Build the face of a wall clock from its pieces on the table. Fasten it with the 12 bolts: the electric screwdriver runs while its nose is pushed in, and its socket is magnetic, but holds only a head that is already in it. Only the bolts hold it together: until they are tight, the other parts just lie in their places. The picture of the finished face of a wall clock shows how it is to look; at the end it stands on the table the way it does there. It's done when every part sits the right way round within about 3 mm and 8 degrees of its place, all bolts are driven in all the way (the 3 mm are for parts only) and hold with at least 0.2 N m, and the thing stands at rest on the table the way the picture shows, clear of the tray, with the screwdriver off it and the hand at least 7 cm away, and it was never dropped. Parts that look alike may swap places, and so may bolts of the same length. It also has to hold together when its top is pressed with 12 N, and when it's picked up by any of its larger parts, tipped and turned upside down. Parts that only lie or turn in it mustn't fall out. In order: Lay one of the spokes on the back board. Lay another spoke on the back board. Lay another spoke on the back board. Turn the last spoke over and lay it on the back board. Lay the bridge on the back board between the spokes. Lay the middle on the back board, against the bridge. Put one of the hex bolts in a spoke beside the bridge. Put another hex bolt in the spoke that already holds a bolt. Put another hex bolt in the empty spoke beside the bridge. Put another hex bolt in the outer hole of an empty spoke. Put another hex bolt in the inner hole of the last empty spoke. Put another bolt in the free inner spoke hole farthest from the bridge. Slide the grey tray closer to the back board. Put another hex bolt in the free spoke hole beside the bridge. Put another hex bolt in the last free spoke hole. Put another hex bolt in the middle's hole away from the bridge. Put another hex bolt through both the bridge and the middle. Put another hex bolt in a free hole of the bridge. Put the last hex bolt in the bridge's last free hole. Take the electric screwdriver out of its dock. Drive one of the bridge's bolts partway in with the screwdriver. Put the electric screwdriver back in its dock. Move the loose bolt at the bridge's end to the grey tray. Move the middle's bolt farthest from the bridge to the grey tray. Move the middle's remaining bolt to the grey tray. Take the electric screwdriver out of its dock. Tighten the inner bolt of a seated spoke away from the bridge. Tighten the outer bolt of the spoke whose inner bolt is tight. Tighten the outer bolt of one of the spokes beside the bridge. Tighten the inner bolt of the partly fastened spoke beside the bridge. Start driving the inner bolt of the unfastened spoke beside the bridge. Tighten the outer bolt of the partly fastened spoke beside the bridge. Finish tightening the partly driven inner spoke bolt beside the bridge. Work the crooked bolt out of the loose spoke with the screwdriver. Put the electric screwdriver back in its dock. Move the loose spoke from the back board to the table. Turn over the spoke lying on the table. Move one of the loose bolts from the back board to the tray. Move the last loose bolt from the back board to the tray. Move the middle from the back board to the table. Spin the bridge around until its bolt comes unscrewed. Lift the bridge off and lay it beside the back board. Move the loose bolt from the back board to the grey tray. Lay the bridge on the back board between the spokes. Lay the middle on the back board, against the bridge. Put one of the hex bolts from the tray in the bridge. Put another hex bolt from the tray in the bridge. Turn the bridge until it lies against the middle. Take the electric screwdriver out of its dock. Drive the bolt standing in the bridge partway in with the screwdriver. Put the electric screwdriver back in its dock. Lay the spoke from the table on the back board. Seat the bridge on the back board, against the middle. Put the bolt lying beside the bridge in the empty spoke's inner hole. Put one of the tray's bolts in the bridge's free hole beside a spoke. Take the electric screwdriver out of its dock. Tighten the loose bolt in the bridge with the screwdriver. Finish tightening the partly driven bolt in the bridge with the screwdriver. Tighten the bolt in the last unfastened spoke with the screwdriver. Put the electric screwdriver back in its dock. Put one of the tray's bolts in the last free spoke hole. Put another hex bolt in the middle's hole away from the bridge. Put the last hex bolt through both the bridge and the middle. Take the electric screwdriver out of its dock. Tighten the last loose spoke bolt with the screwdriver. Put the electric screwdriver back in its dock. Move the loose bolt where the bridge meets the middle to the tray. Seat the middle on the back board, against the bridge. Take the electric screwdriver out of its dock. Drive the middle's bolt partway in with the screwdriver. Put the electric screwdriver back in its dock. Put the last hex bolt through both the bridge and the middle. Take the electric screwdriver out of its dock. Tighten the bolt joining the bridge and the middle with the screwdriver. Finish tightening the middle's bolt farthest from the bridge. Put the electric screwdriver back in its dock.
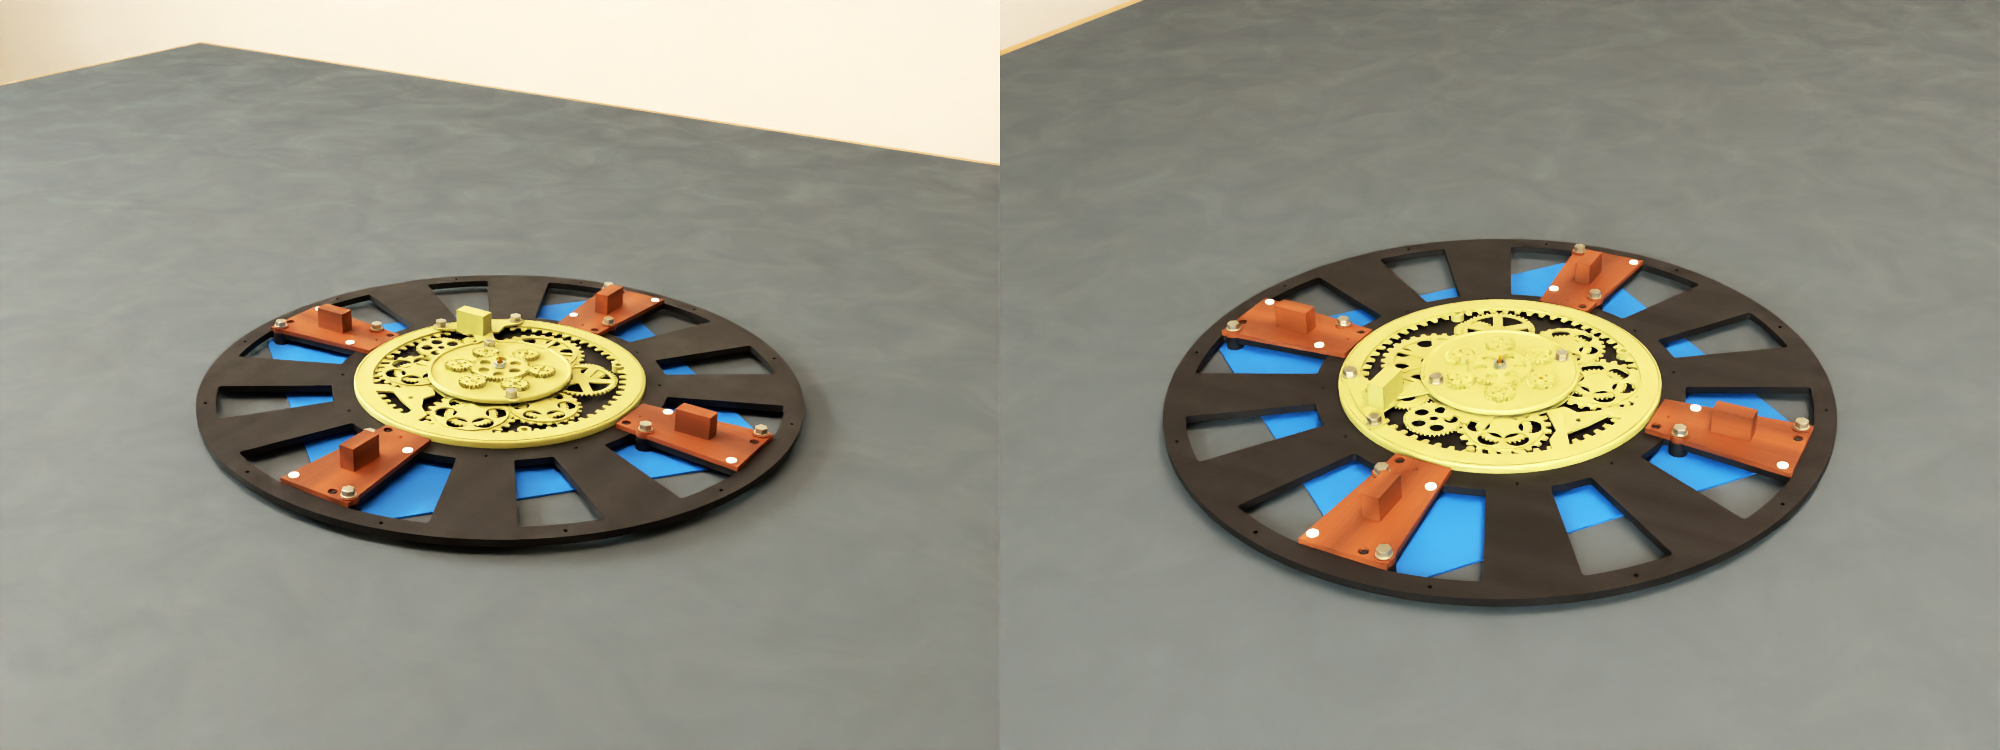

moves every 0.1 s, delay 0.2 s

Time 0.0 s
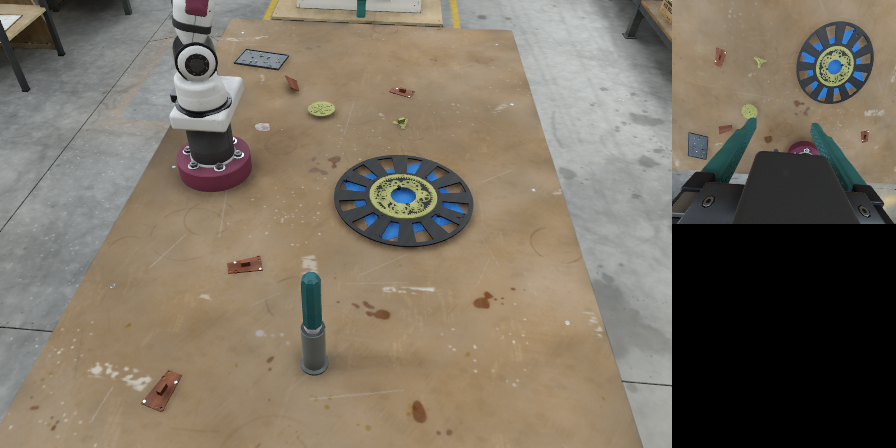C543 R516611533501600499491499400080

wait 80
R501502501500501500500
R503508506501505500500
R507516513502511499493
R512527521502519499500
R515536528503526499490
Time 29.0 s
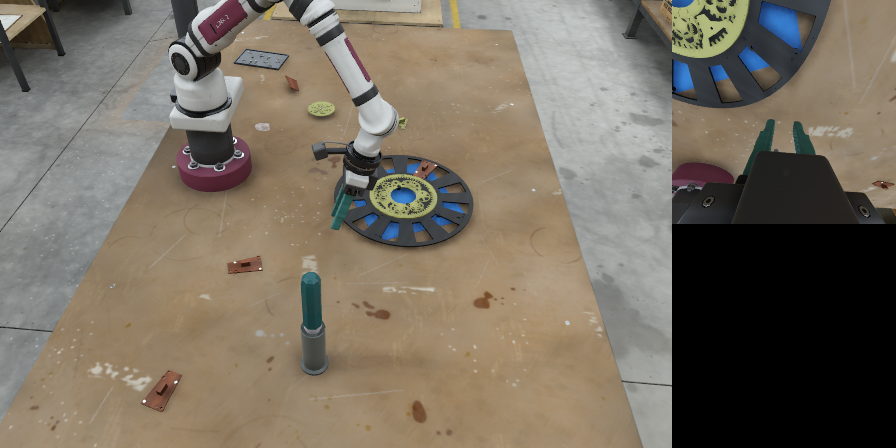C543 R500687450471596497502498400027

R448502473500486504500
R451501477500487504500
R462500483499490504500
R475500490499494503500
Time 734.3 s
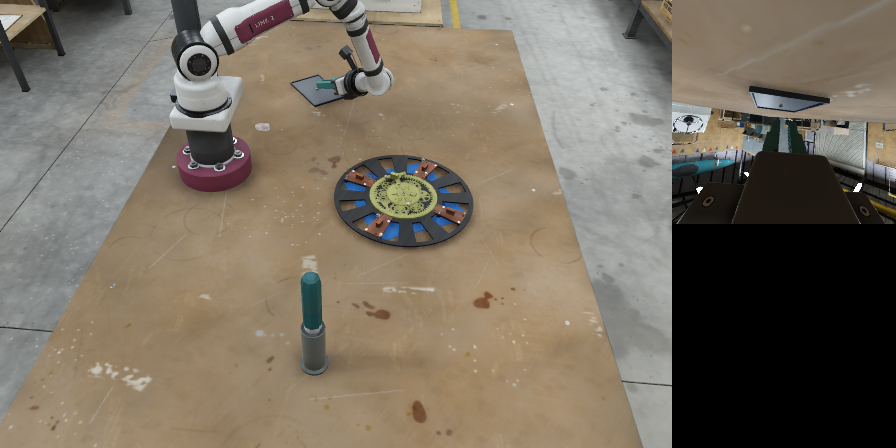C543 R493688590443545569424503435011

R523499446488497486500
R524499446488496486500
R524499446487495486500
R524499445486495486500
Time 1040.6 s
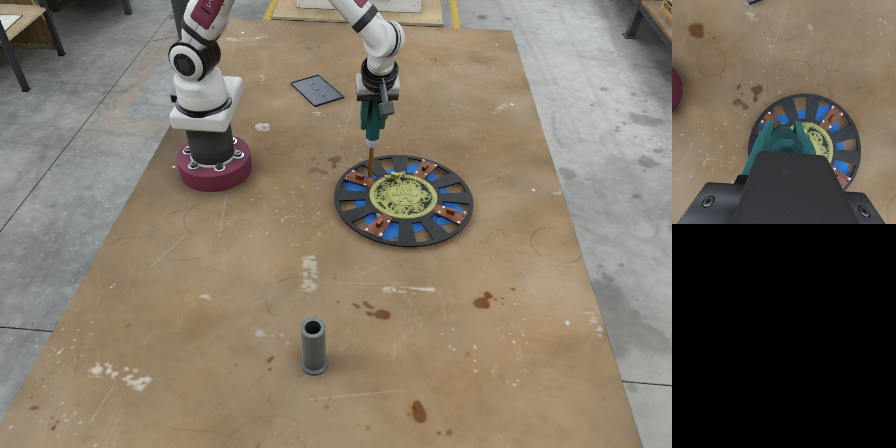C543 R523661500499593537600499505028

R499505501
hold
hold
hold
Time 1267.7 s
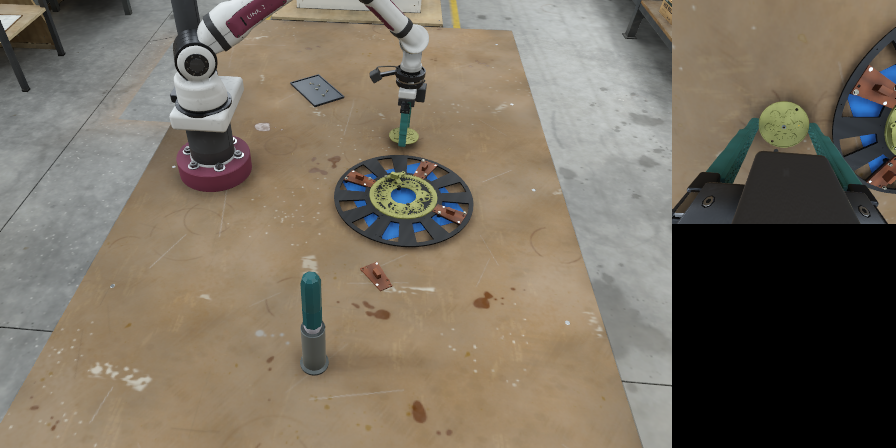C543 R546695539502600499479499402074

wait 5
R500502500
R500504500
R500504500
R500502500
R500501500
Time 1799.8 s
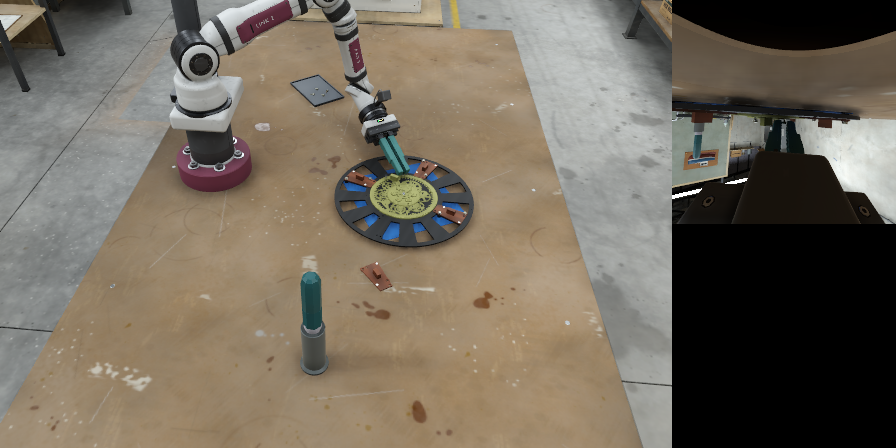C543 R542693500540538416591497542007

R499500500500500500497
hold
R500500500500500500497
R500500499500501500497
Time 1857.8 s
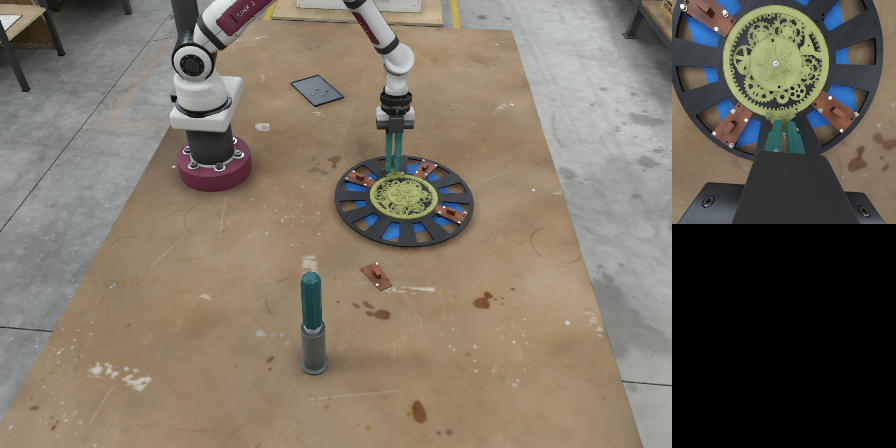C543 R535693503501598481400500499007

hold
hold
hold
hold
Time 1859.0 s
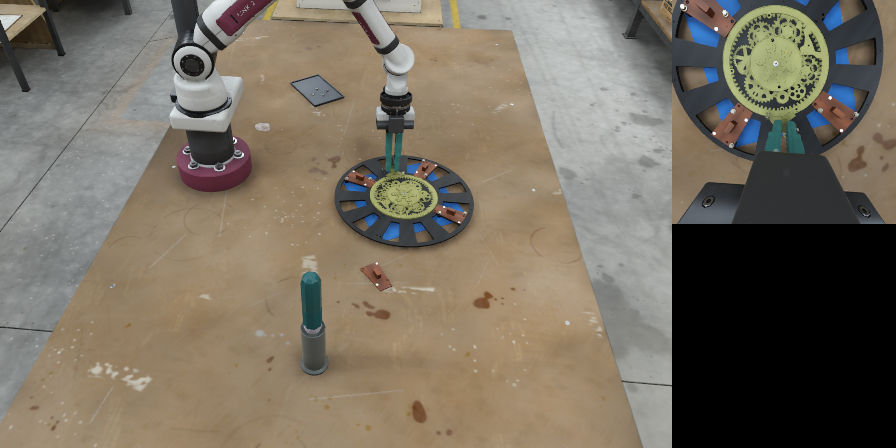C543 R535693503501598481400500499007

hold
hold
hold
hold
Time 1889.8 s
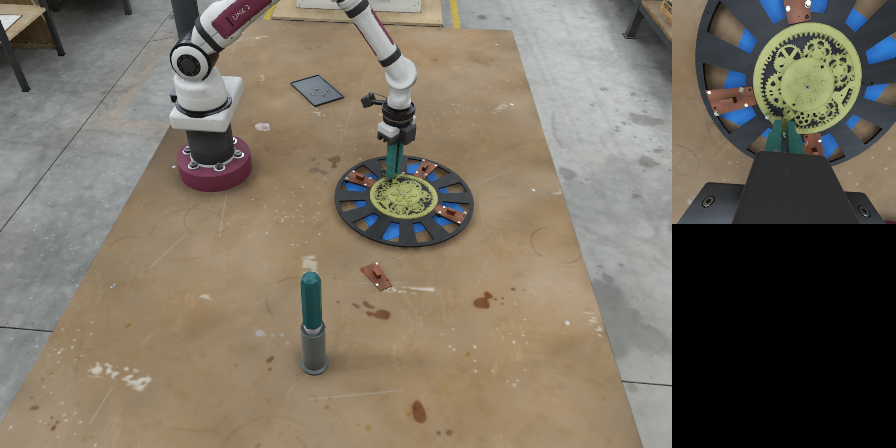C543 R535692497501600498427500431007

hold
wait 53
R500500499500499500500
R500501499500498500500
hold
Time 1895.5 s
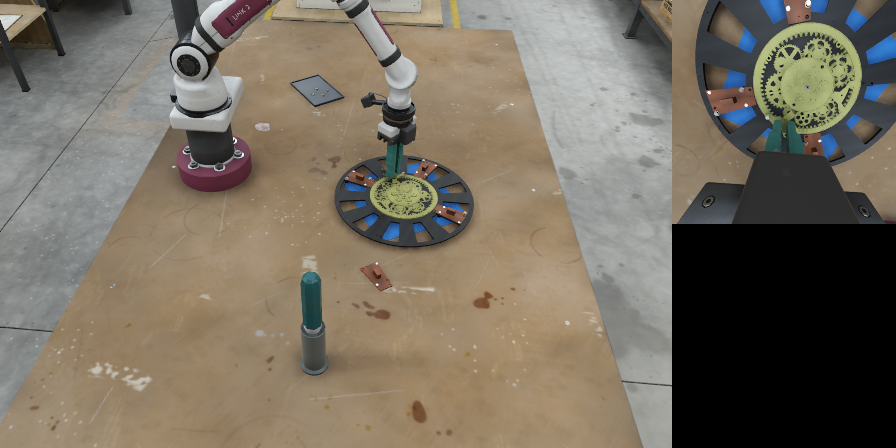C543 R535692497501600498427500431007

hold
hold
hold
hold
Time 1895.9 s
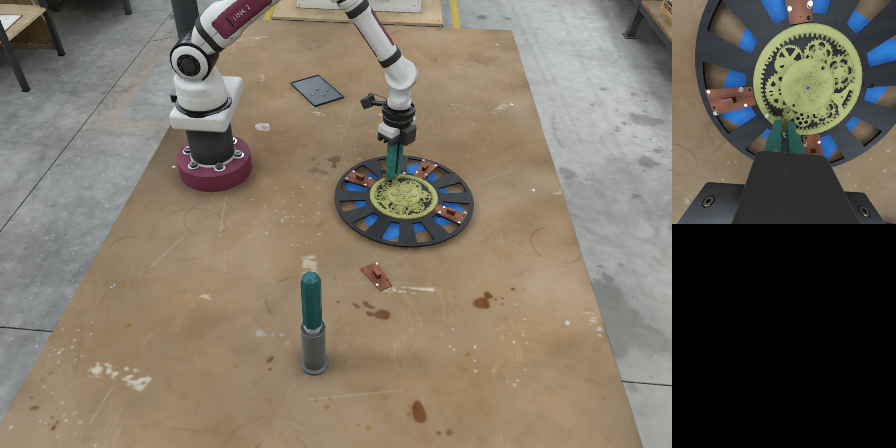C543 R535693496501600498429500430007

hold
hold
hold
hold
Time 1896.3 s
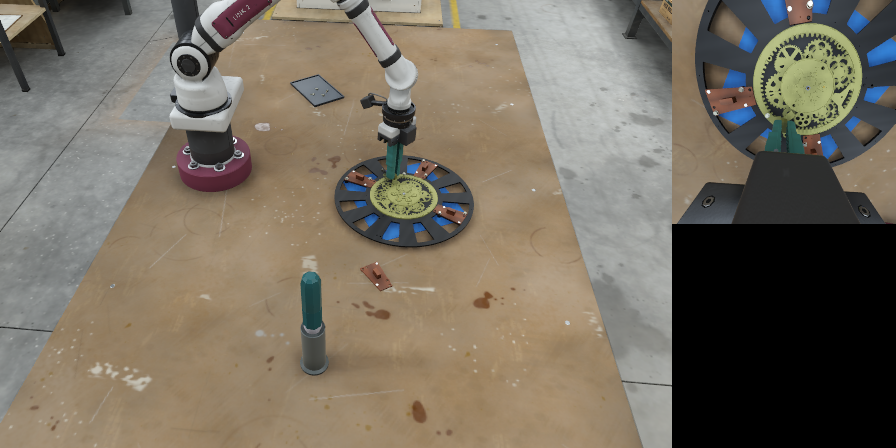C543 R535693496501600498429500430007

hold
hold
hold
hold
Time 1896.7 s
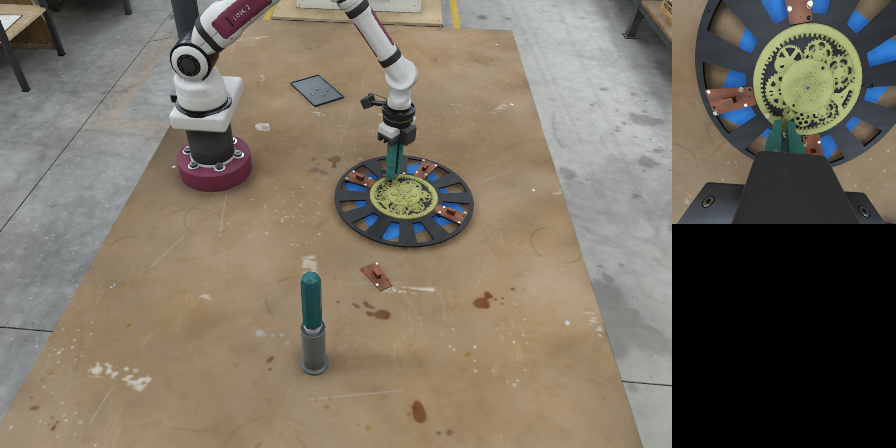C543 R535693496501600498429500430007

R500501500
hold
R500501500
hold
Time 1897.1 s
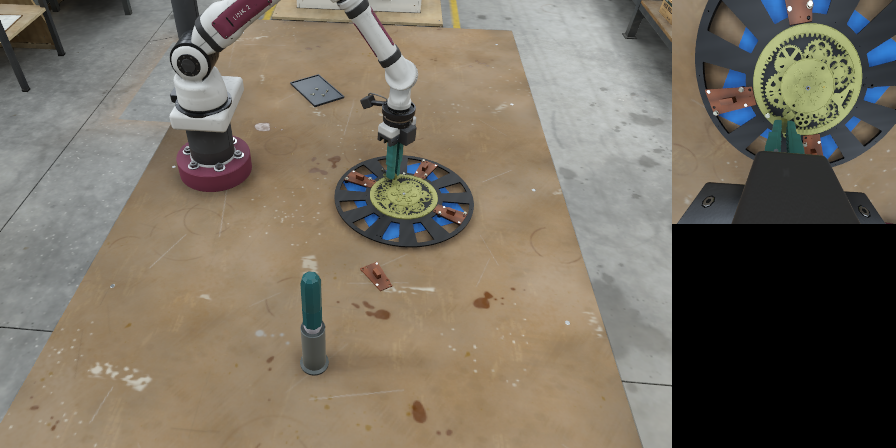C543 R535693496501600498429500430007

hold
hold
hold
hold
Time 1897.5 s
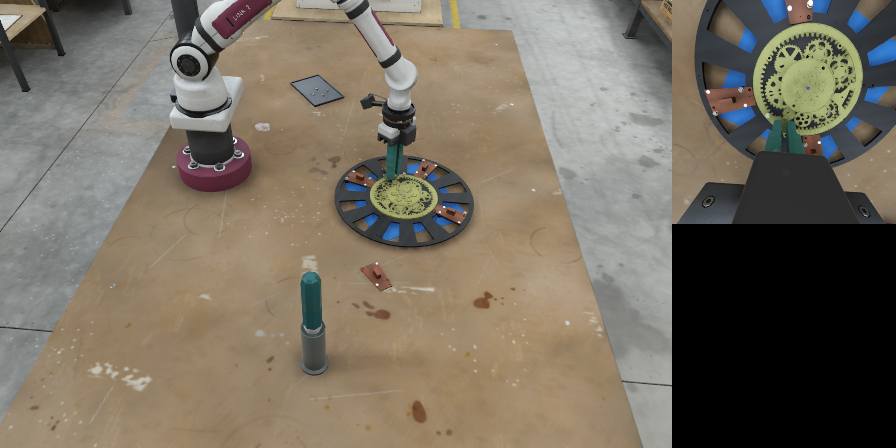C543 R535693496501600498429500430007

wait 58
R500501500500500500505
hold
hold
hold
hold
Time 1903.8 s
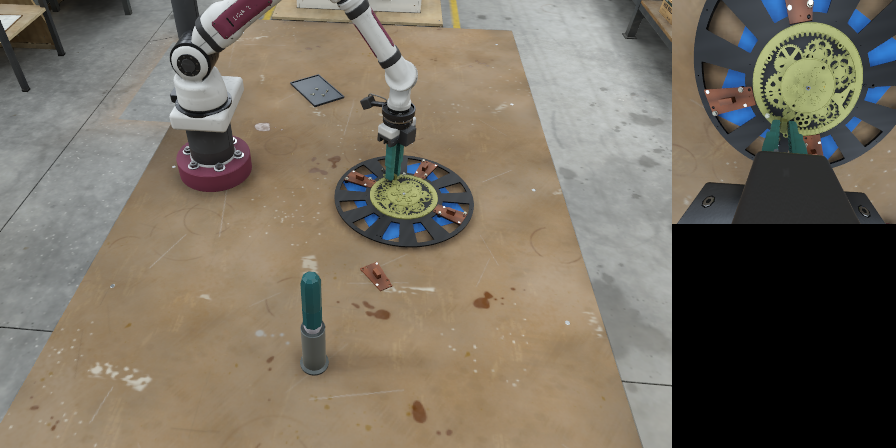C543 R535693496501600498429500430012

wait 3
R500499500
R500498500
R500497500
R500495500
R500493500
R500492500
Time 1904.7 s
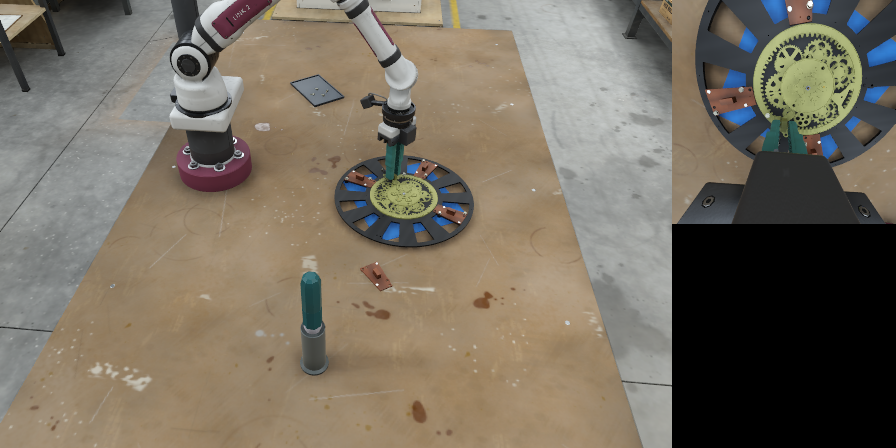C543 R535692496501600498429500430012

R500492500
R502491498
R503489496500500500514
R505489495
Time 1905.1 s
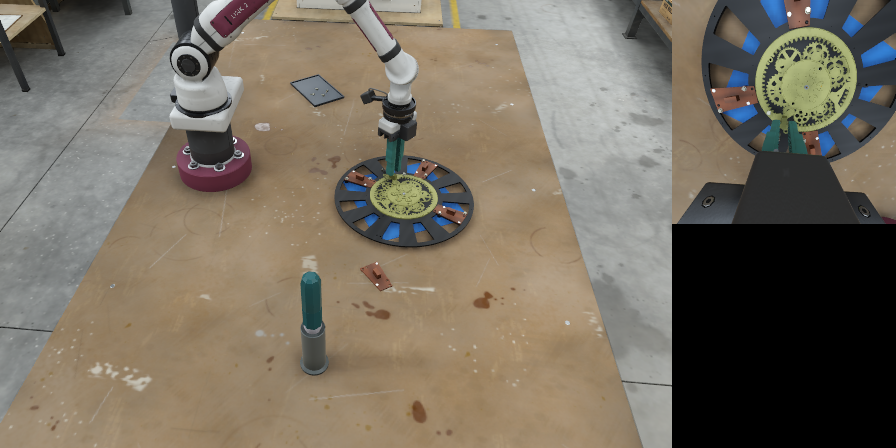C543 R535690496501600498429500430012

R505491494
R505494495
R504496497
hold
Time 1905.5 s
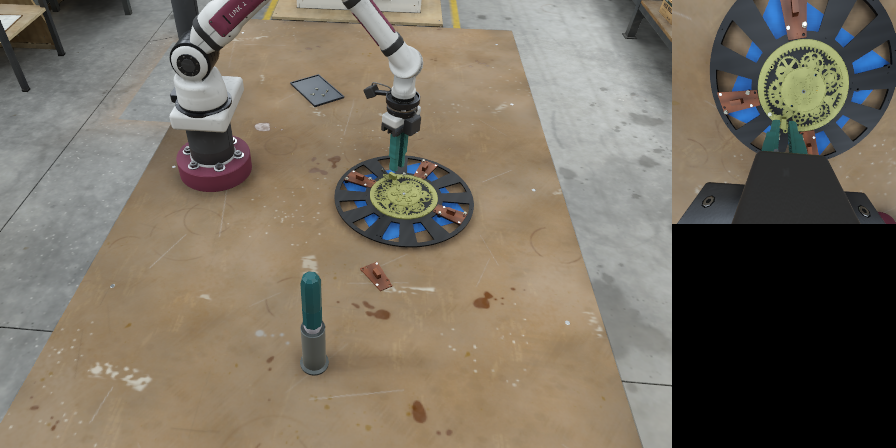C543 R537685494501600498429500430012

R500500499
hold
R500500500
hold
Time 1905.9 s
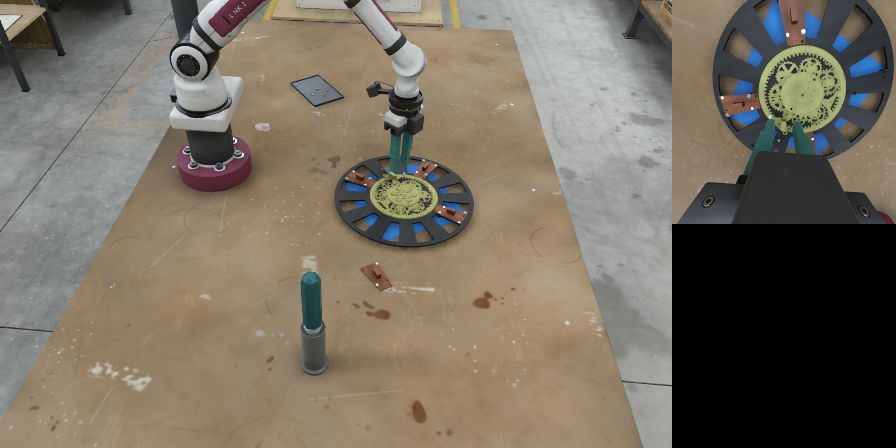C543 R538684494501600498429500430026

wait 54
R499498496500501500500
R496495489499503500500
R491491477498505500505
R485486463497508501500
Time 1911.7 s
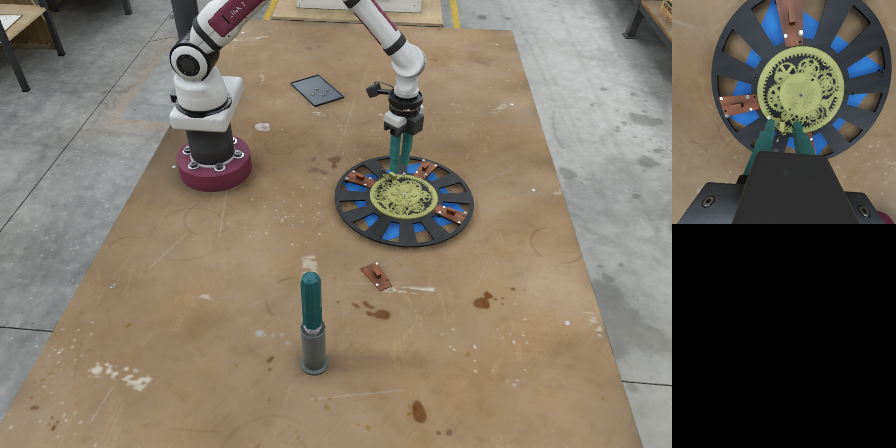C543 R538684492501600498428500431026

R481482455496510501500
R480481452495511500500
R480481450495511500506
R480481450495511501500
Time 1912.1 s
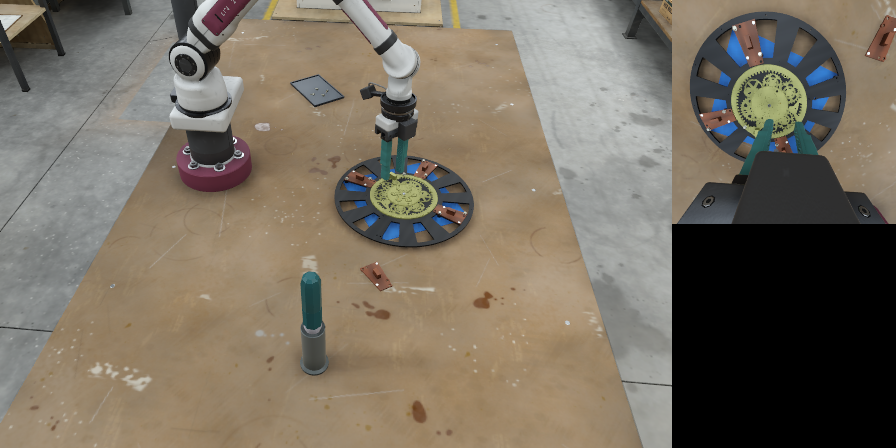C543 R531677477501600494420497440031

R480480449494511501500
R480480449494511500500
R479479448494511500507
R478479448494511500500
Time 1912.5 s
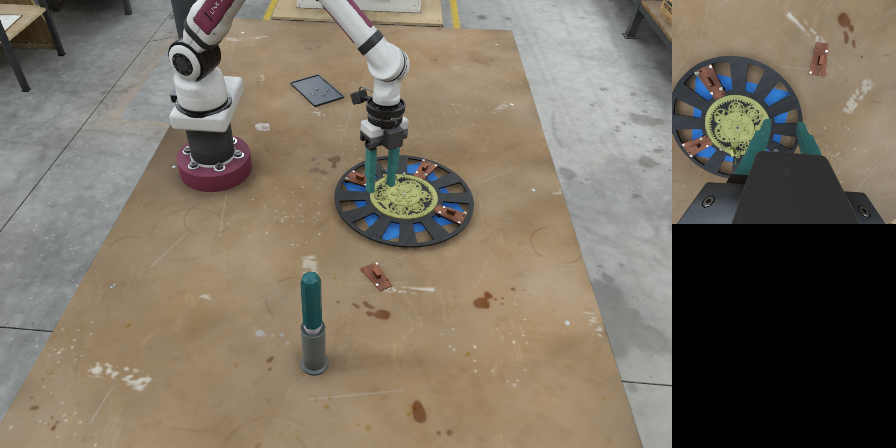C543 R523669456500599488412494453037

R479479450494511499500
R480479451494511499500
R480480451494511499507
R479480450494511499500
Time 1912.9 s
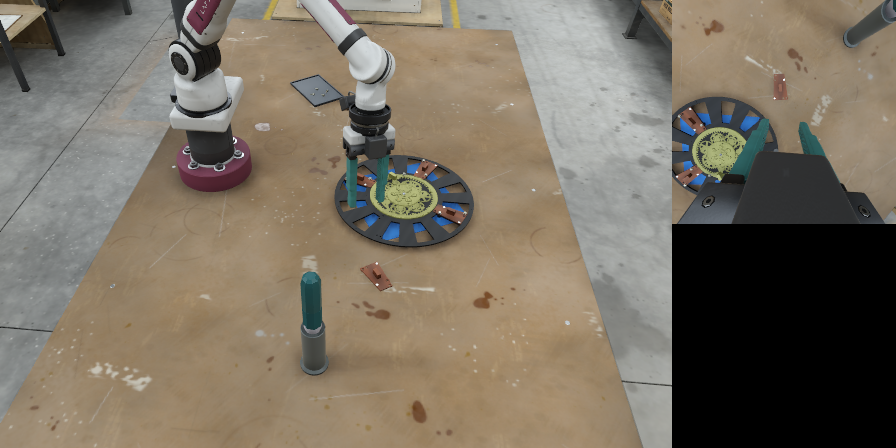C543 R515660435499598481405493468044

R478480450494511499500
R478481449494511499500
R479481450494511498507
R479480451494511498500
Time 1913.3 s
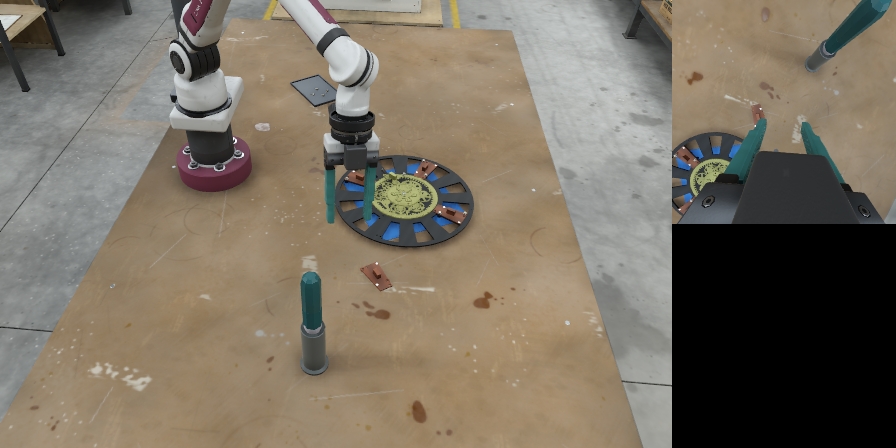C543 R508653418498597476402494482051

R480480451494511498500
R481479451494511498500
R483482458495509498504
R487488469496506498500
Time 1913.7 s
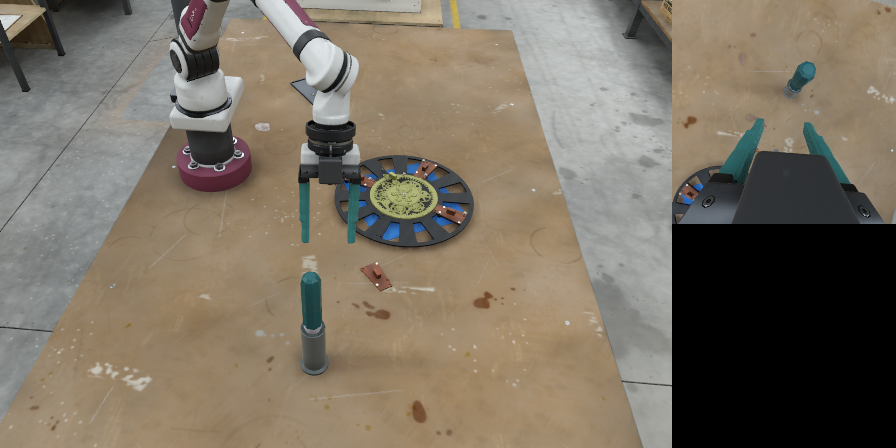C543 R498644395497595469400497500058

R493493481497503499500
hold
R499499498
hold
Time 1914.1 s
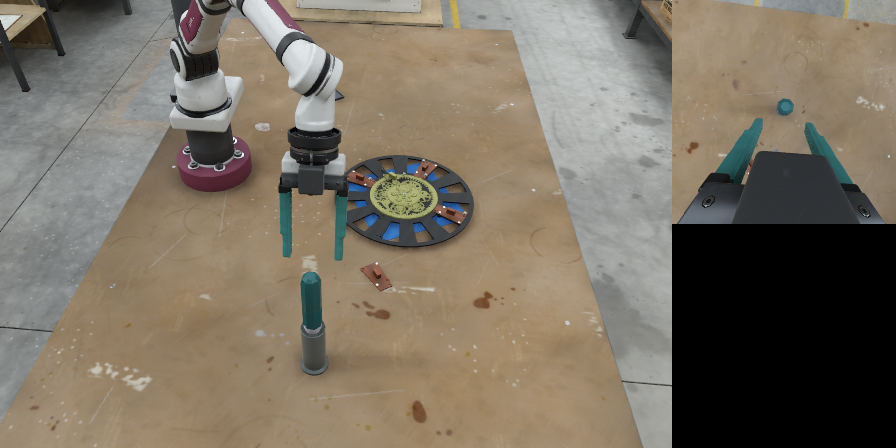C543 R494639384497594465400499508062

hold
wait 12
R500501500
R500507497500502500500
R500516494500503500490
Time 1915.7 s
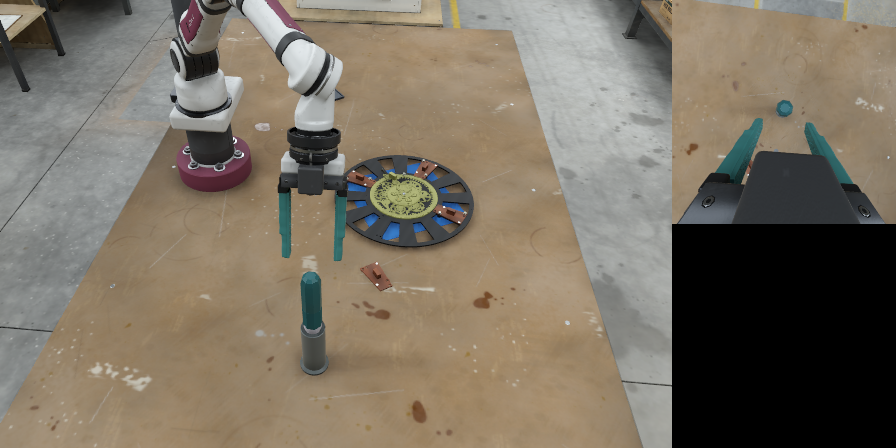C543 R494639384496594465400499508062

R499527490500504500500
R499535486500505500484
R499538485499505500500
R499536486499505500500
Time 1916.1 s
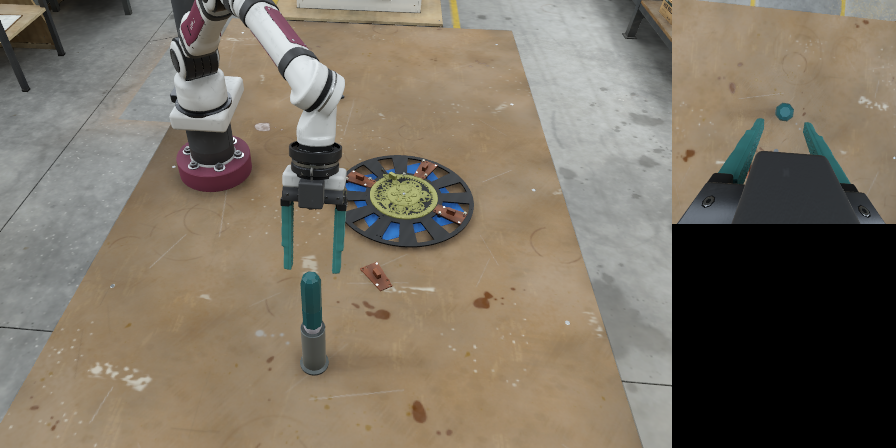C543 R494646381495594465401499512052

R499530489
R498522492
R499514495
R500507497500500499460
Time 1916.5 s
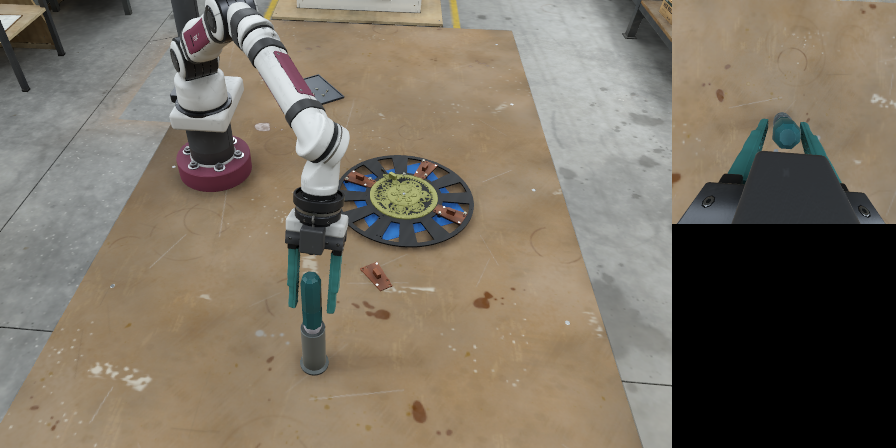C543 R493659376492594465402499518046

R500503499500500499460
R500501499500500500460
R500500500499500500463
hold
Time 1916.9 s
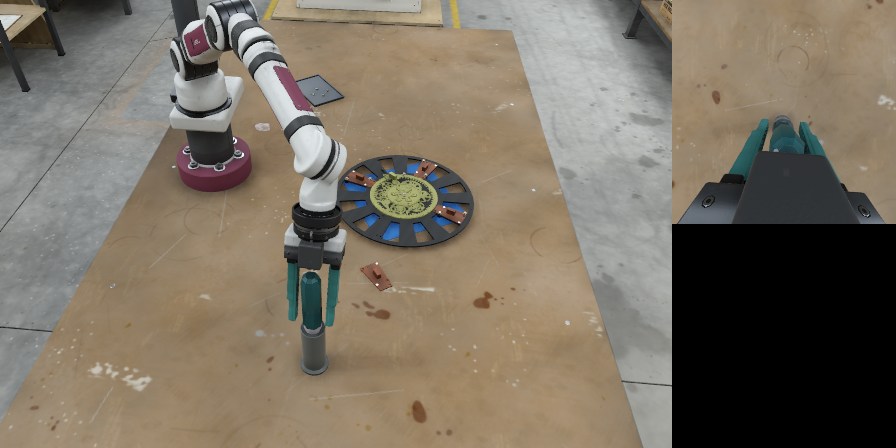C543 R493664374493594465402499518038

R500500500500500500500
hold
hold
hold
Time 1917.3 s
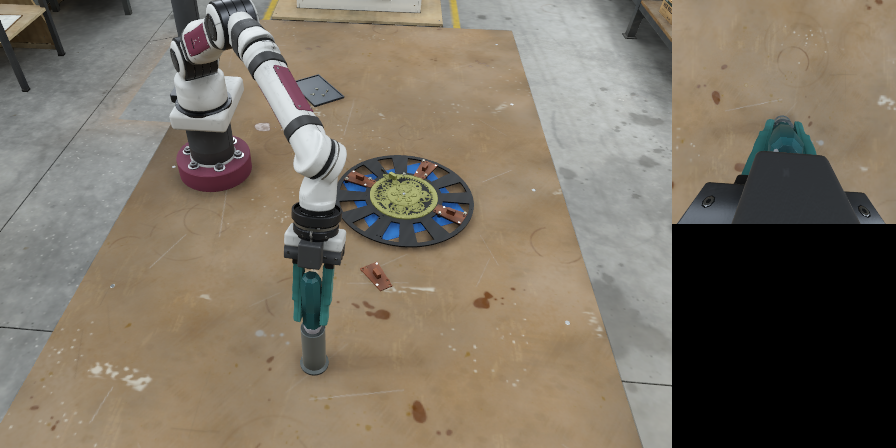C543 R493664374493593465402499518028

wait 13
R500498500
R501495500
R501487500
R500478500
R500467500
R500459500
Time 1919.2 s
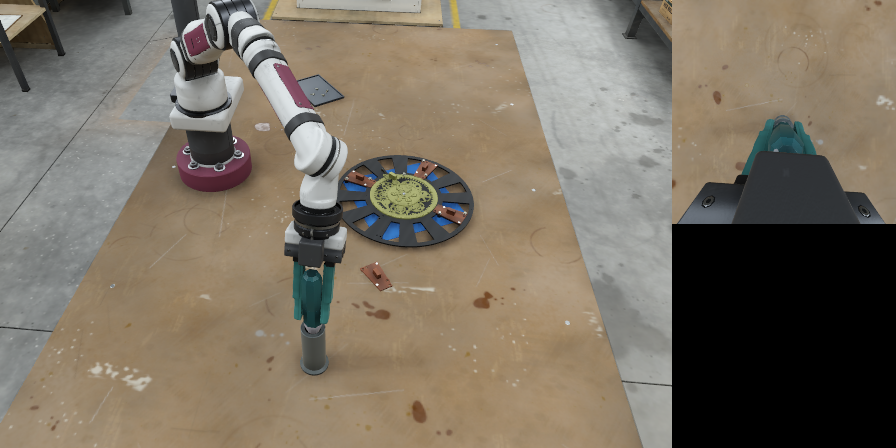C543 R493662374493593465402499518028

R501456501
R500457501
R500464500
R500475499
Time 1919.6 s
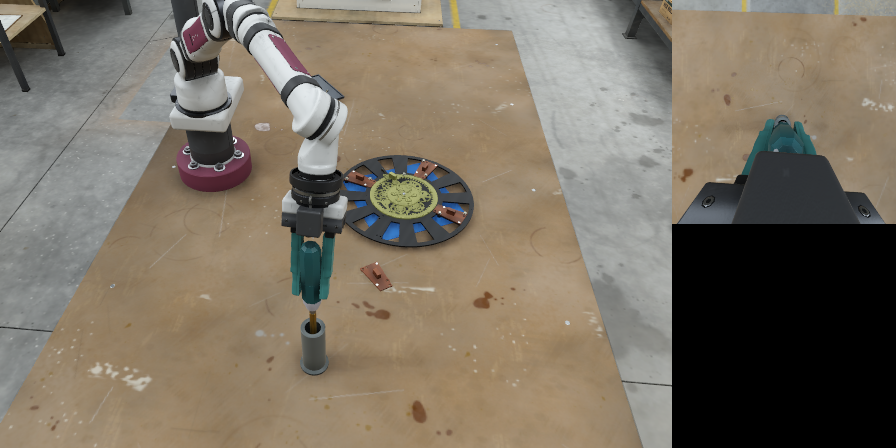C543 R493647375493594465402499518028

R500485499
hold
hold
hold
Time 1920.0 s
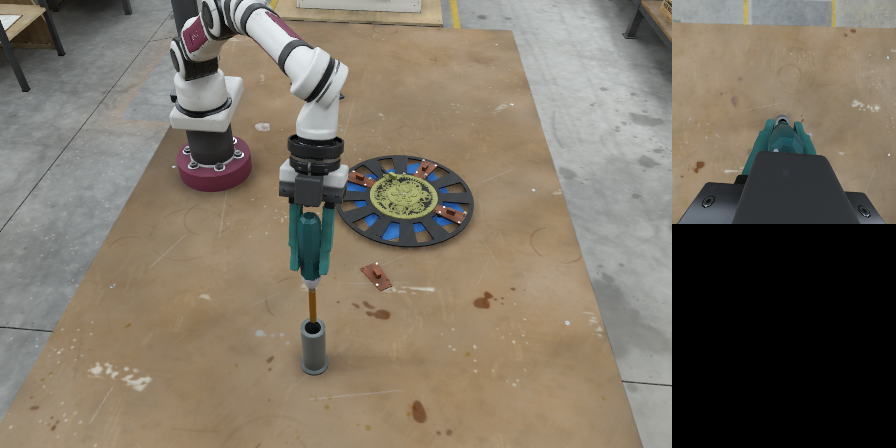C543 R493635375493594465402499518028

hold
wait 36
R500499501500499500500
R503500504500497500500
R507500510500492500500
